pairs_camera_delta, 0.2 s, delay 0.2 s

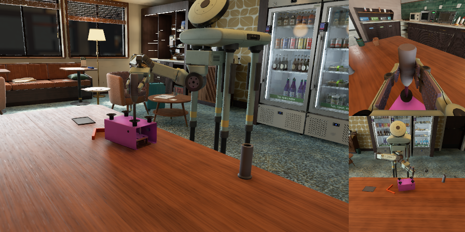R -161 -115 1104, -9 55 -83, -100 -5 7, 31. Base. Camera 419, 2 -97 -24

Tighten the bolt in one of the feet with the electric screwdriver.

position x=-1 y=+5 z=+1 rotation rx=+0.5 ry=+0.1 rz=-0.2 grip=-31 | base forward=+0 left=+0 turn_left=+0.0
